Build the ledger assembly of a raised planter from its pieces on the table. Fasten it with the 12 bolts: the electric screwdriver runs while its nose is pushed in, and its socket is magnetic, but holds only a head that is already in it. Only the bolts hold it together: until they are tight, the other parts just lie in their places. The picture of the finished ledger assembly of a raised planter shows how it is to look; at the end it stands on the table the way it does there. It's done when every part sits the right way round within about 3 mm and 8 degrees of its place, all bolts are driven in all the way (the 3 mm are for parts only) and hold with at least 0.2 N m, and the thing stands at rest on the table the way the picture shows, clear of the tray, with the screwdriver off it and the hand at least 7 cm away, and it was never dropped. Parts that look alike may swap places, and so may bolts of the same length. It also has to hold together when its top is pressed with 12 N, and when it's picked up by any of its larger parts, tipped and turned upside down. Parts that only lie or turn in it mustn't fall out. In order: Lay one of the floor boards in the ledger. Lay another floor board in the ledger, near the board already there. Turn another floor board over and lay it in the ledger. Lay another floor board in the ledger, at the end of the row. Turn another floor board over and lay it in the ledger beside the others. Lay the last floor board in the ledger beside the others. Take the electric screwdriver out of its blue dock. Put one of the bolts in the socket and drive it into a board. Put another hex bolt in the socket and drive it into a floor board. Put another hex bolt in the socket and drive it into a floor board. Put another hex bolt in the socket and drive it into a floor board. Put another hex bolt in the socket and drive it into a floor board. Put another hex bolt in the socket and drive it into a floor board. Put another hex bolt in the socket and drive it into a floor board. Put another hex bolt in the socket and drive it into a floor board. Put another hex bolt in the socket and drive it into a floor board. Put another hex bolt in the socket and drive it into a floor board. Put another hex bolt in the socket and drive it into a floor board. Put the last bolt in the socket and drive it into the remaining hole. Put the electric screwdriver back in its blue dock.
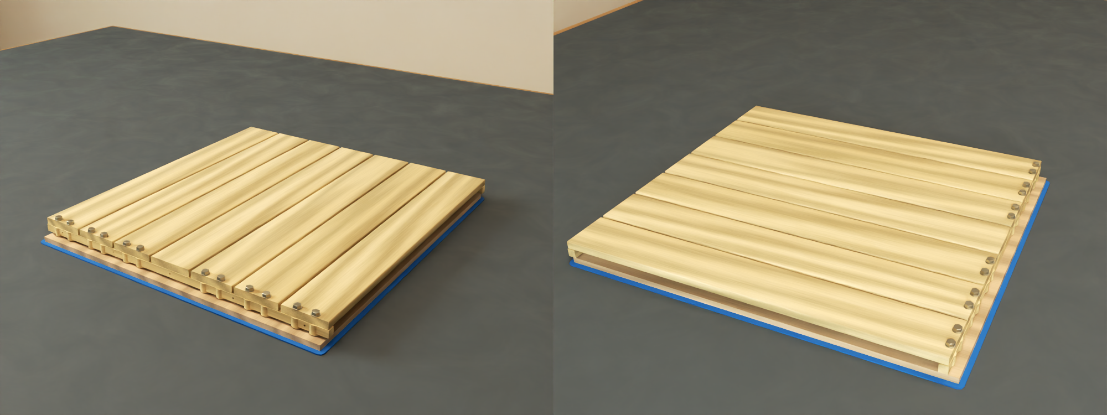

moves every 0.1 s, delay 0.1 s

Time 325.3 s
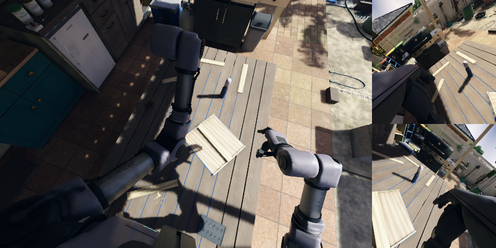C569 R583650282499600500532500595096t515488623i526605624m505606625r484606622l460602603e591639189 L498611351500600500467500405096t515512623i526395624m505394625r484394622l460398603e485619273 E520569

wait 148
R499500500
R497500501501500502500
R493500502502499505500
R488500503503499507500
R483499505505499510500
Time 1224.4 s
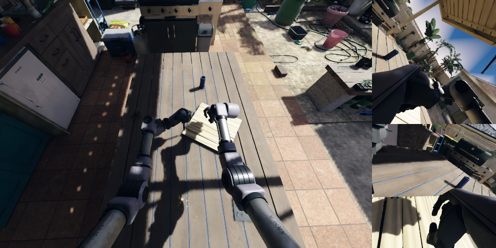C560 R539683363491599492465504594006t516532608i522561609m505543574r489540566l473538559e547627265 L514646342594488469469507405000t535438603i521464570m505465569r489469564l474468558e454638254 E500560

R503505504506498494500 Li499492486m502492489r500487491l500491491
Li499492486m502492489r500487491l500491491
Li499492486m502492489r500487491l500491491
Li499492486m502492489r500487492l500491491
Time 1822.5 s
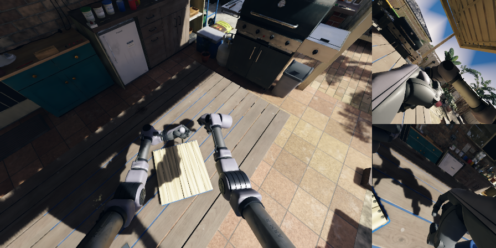C561 R531694355499600500439499580006t515532608i522561609m505544574r489541566l473537559e545627259 L510659319583491445446508416000t535437603i521463569m505464568r489467563l474467557e451635251 E500560

Li497492487m505493490r503488492l502491493
Li497492488m505493490r503488492l502491493
Li497492488m505493490r503488492l502491493
Li497492488m505493490r503488492l502491492
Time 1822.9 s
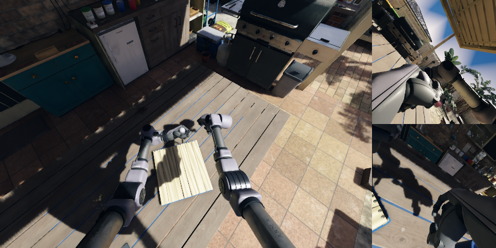C560 R527695358499600500439500579006t515532608i522561609m505544574r489541566l473537559e540629262 L505660322583490446446508416000t535437603i521463569m505464568r489467563l474467557e446637254 E500560

Li497492487m505493490r503488492l502491492
Li497492487m505493490r503488492l502491492
Li497492488m505493490r503488492l502491492
Li497492488m505493490r503488492l502491493
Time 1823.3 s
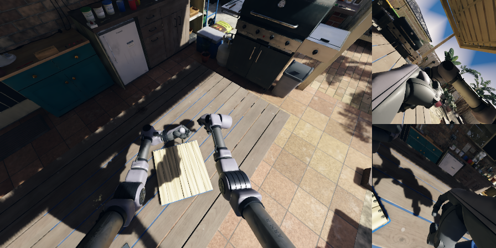C560 R527695358499600500439500579006t515532608i522561609m505544574r489541566l473537559e540629262 L505660322583490446446508416000t535437603i521463569m505464568r489467563l474467557e446637254 E500560

Li497492488m505493490r503488492l502491493
Li497492487m505493490r503488492l502491493
Li497492487m505493490r503488492l502491492
Li497492488m505493490r503488492l502491492
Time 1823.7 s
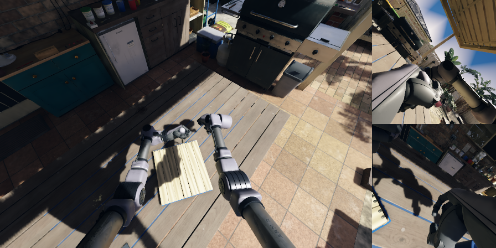C560 R527695358499600500439500579006t515532608i522561609m505544574r489541566l473537559e540629262 L505660322583490446446508416000t535437603i521463569m505464568r489467563l474467557e446637254 E500560

Li497492488m505493490r503488492l502491492
Li497492488m505493490r503488492l502491492
Li497492488m505493490r503488492l502491492
L500500499i497492487m505493490r503488492l502491493
Li497492487m505493490r503488492l502491493
L500500499i497492488m505493490r503488492l502491493
L500500498i497492488m505493490r503488492l502491492
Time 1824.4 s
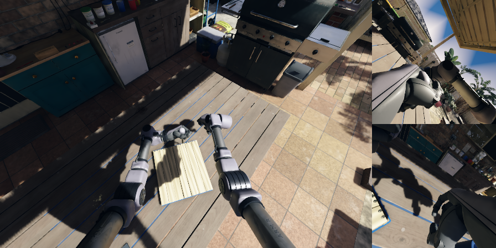C560 R527695358499600500439500579006t515532608i522561609m505544574r489541566l473537559e540629262 L505660322583490446446508416000t535437603i521463569m505464568r489467563l474467557e446637253 E500560

Li497492488m505493490r503488492l502491492
L500500499i497492487m505493490r503488492l502491492
Li497492487m505493490r503488492l502491492
Li497492488m505493490r503488492l502491493
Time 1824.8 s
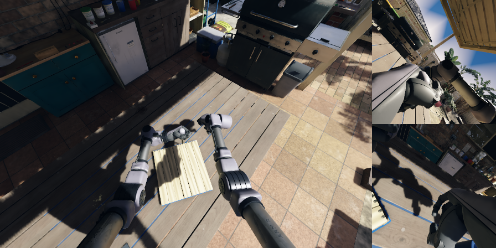C560 R527695358499600500439500579006t515532608i522561609m505544574r489541566l473537559e540629262 L505660321583490446446508416000t535437603i521463569m505464568r489467563l474467557e446637252 E500560

L499500500i497492488m505493490r503488492l502491493
L499500501i497492488m505493490r503488492l502491493
L500501502i497492487m505493490r503488492l502491492
Li497492487m505493490r503488492l502491492
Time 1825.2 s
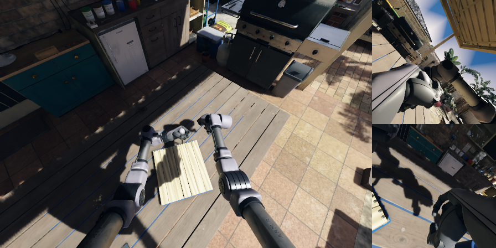C560 R527695358499600500439500579006t515532608i522561609m505544574r489541566l473537559e540629262 L505660321583490446446508416000t535437603i521463569m505464568r489467563l474467557e446637253 E500560

L501500501i497492488m505493490r503488492l502491492
L501500501i497492488m505493490r503488492l502491492
L501501500i497492488m505493490r503488492l502491493
Li497492488m505493490r503488492l502491493
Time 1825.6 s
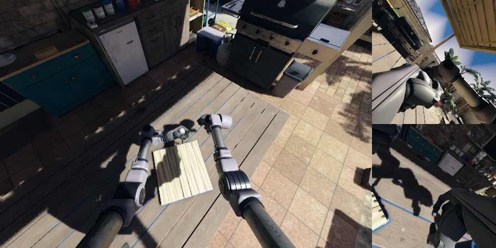C560 R527695358499600500439500579006t515532608i522561609m505544574r489541566l473537559e540629262 L505660322583490446446508416000t535437603i521463569m505464568r489467563l474467557e446637254 E500560

L500500499i497492487m505493490r503488492l502491493
Li497492487m505493490r503488492l502491492
Li497492488m505493490r503488492l502491492
Li497492488m505493490r503488492l502491492
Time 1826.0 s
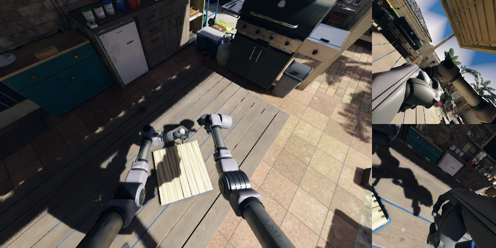C560 R527695358499600500439500579006t515532608i522561609m505544574r489541566l473537559e540629262 L505661321583490446446508416000t535437603i521463569m505464568r489467563l474467557e446637253 E500560

L500500500i497492488m505493490r503488492l502491493
Li497492488m505493490r503488492l502491493
Li497492487m505493490r503488492l502491493
Li497492487m505493490r503488492l502491492
Li497492488m505493490r503488492l502491492
